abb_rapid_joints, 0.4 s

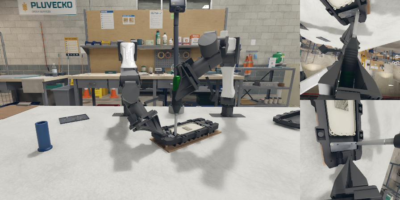R joints 10 20 108 29 61 59, 433 -116 54, 25 53 -81, 59 57 57, 0. L joints 34 28 67 44 49 -38, 436 -59 191, 5 -83 -56, 100 5 2, 35. Camera 1019 -143 312, -97 -3 -22, -3 100 0
T_ROB_R: MoveAbsJ [10.3,19.8,107.8,29.1,61.3,58.7], vmax, fine, tool0;
T_ROB_R: g_MoveTo 0.3;
T_ROB_L: MoveAbsJ [33.5,27.6,67.1,43.5,48.7,-38.1], vmax, fine, tool0;
T_ROB_L: g_MoveTo 35.3;

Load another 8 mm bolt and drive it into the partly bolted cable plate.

T_ROB_R: g_MoveTo 0.7;
T_ROB_L: MoveAbsJ [33.5,28.4,67.1,43.5,48.7,-38.1], vmax, fine, tool0;
T_ROB_L: g_MoveTo 25.3;
